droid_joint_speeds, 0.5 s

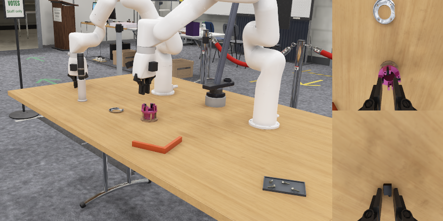R joints -2 33 -48 124 39 40 69, 375 -695 25, 0 0 -100, -56 83 0, 21. L joints 14 14 33 119 -8 47 150, 413 -33 137, 1 -5 -100, -99 -15 0, 20. Camera 1348 1200 510, -62 -73 -29, -76 65 2

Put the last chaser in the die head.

[0.00, 0.01, 0.00, -0.01, 0.00, 0.01, 0.01, 0.99, 0.00, 0.00, 0.00, 0.00, 0.00, 0.00, 0.00, 0.77]
